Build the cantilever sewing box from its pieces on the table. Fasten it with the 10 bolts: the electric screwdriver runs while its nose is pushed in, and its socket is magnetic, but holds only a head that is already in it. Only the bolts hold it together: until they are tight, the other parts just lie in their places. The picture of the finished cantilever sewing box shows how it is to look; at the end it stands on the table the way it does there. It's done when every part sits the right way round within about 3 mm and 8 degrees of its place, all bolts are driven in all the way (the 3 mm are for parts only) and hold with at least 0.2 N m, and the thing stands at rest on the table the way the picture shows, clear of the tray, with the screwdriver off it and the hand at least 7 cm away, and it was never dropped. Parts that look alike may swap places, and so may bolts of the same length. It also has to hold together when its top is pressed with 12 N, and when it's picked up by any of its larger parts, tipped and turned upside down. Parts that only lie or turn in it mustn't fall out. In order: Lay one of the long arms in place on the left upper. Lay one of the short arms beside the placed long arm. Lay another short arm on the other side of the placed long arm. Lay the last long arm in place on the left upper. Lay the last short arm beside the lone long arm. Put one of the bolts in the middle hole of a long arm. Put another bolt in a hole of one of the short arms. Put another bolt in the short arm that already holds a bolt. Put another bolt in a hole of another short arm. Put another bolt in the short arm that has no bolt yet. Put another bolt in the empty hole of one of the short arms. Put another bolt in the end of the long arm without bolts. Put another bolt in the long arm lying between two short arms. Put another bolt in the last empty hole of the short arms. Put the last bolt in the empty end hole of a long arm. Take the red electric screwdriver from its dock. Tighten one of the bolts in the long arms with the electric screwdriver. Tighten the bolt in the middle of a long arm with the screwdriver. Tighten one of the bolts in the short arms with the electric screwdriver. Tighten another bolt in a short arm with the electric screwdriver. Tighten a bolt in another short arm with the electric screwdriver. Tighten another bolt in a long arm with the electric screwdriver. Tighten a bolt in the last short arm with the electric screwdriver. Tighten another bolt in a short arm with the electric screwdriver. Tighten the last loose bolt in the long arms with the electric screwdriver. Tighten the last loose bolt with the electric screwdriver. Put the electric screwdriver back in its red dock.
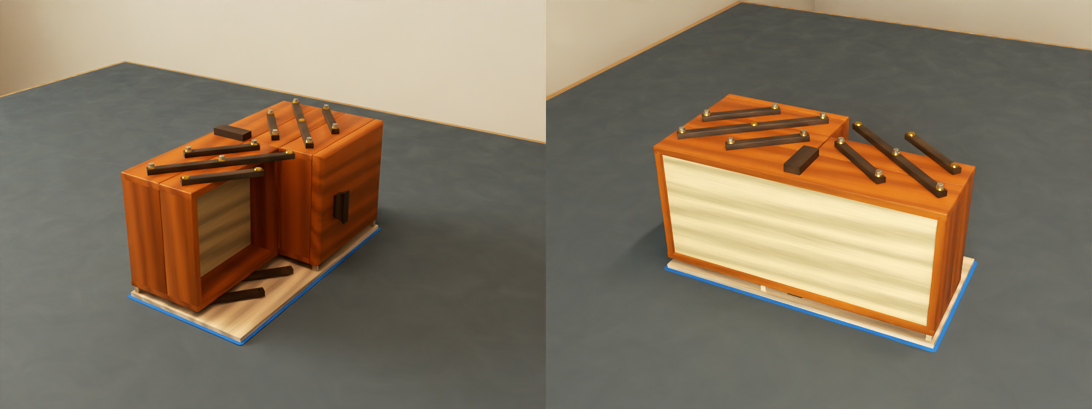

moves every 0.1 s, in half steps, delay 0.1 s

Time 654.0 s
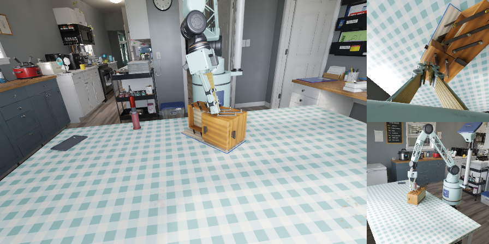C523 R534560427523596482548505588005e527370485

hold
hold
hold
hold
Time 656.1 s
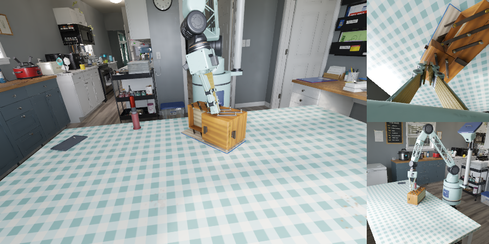C523 R534560427523596482548505588005e527370485

hold
hold
hold
hold
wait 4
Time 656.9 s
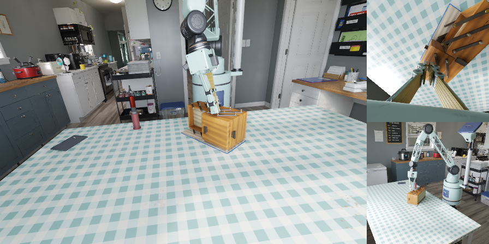C523 R534560427523596482548505588005e527370485

hold
hold
hold
hold
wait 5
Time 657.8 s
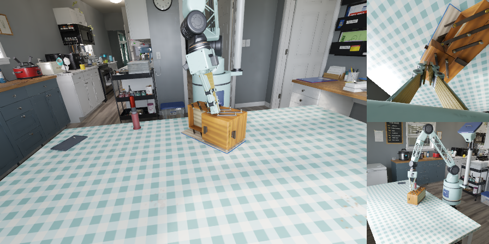C523 R534560427523596482548505588005e527370485

hold
hold
hold
hold
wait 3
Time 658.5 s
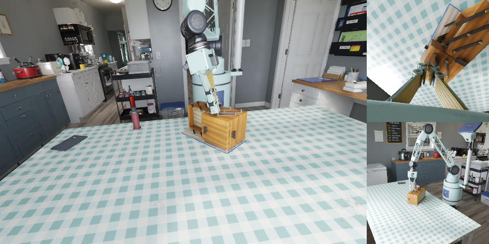C523 R534560427523596482548505588005e527370485

hold
hold
hold
hold
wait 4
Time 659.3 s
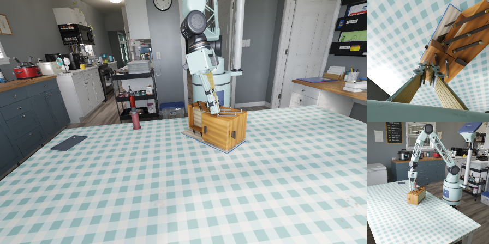C523 R534560427523596482548505588005e527370485

hold
hold
hold
hold
hold
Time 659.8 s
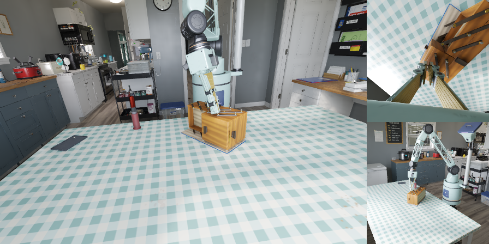C523 R534560427523596482548505588005e527370485

hold
hold
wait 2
R500506500
R500504500
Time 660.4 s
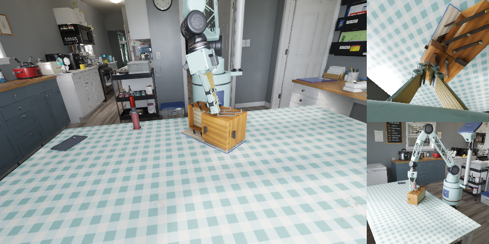C523 R534560427523596482548505588005e527370486

R500500500
R502496501499500502500
R502494501496500502500
R499494502493500503500
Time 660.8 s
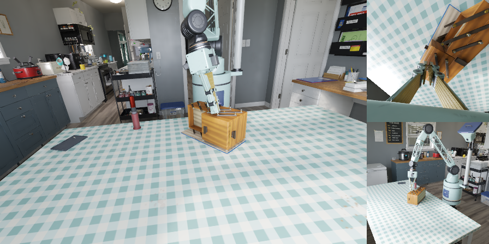C523 R534559427522596482548505588005e528369486

R499498502493500503500
hold
hold
hold
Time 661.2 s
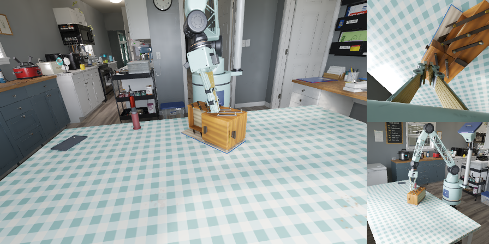C523 R534559427520596479548509587005e528368487

hold
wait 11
R500506500
R500514500
R500512500
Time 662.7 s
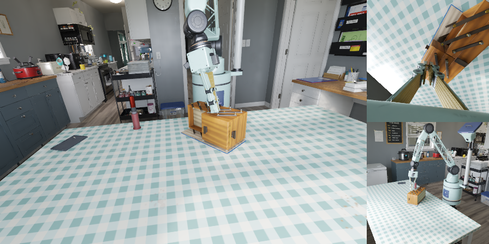C523 R534560427521595479548509587005e528369486

hold
hold
hold
hold
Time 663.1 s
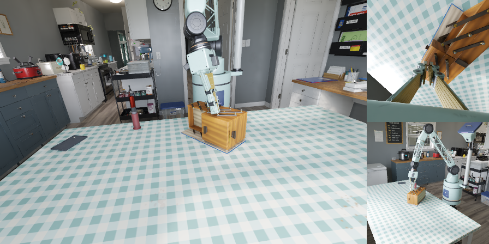C523 R534560427521595479548509587005e528369486

hold
hold
hold
hold
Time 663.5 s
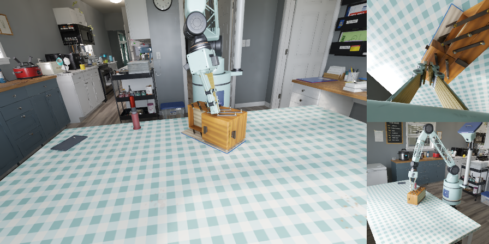C523 R534560427521595478548509587005e528369486

hold
hold
hold
hold
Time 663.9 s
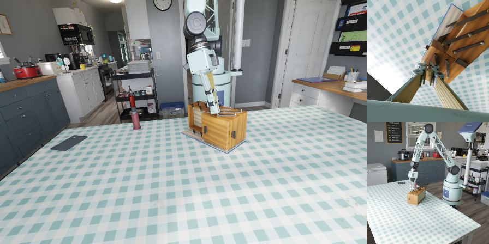C523 R534560427521595478548509587005e528369486

hold
hold
hold
hold
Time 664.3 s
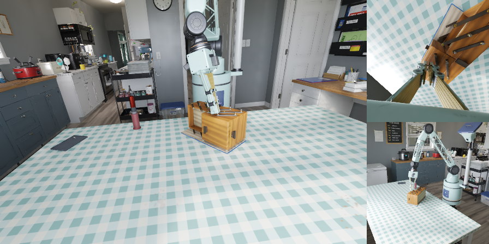C523 R533560427521595478548509587005e528369486

hold
hold
hold
hold
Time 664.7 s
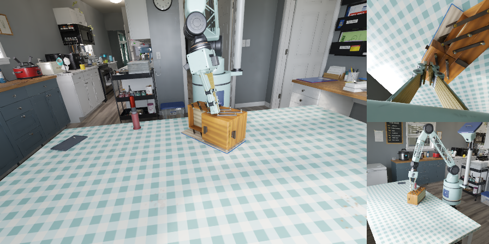C523 R533560427521595478548509587005e528369486

hold
hold
hold
hold
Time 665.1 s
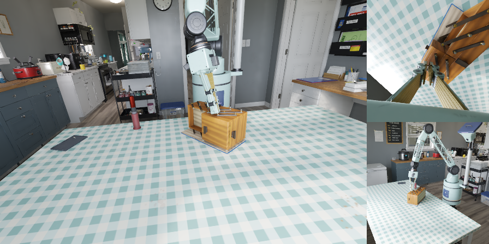C523 R533560427521595478548509587005e528369486

hold
hold
hold
hold
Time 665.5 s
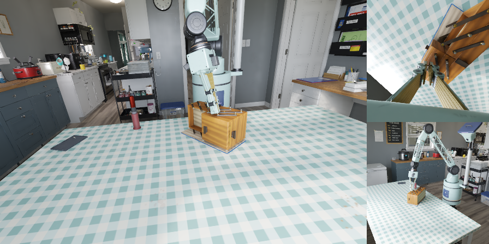C523 R533560427521595478548509587005e528369486

hold
hold
hold
hold
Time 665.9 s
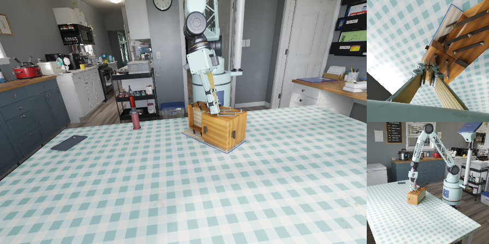C523 R533560427521595479548509587005e528369486

hold
hold
hold
hold
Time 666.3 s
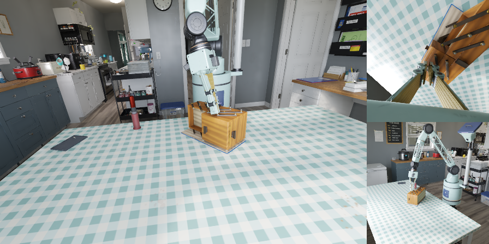C523 R533560427520596479548509587005e528369486

hold
hold
hold
hold
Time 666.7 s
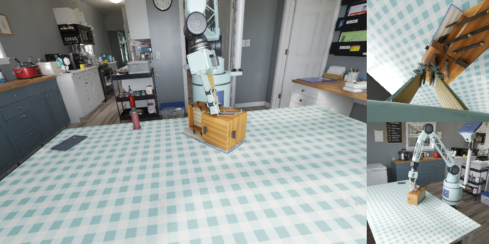C523 R533560427520596479548509587005e528369486

hold
hold
hold
hold
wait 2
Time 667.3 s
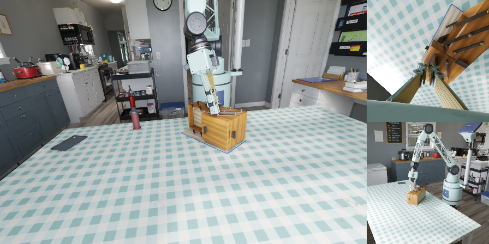C523 R533560427520596479548509587005e528369486

hold
hold
hold
hold
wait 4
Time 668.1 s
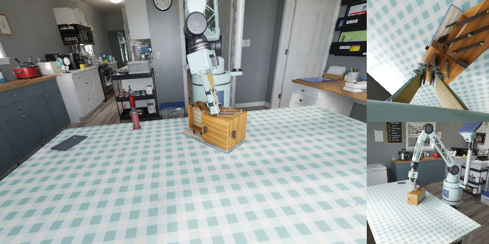C523 R533560427520596479548509587005e528369486

hold
hold
hold
hold
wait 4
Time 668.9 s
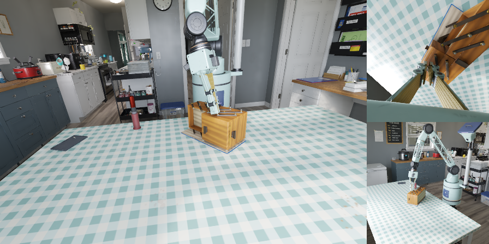C523 R533560427520596479548509587005e528369486

hold
hold
hold
hold
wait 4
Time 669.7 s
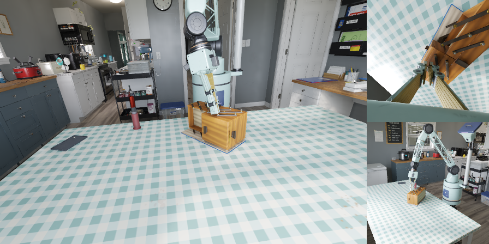C523 R533560427520596479548509587005e528369486

R500498500
R500492500
R500490500498500499500
hold
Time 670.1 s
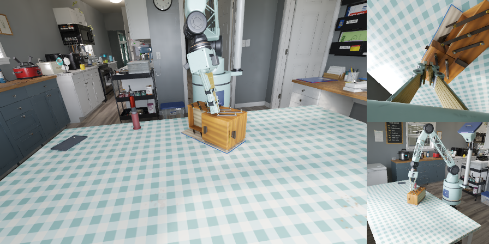C523 R533559427521595478548510587005e528368487

hold
hold
hold
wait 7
R500504500
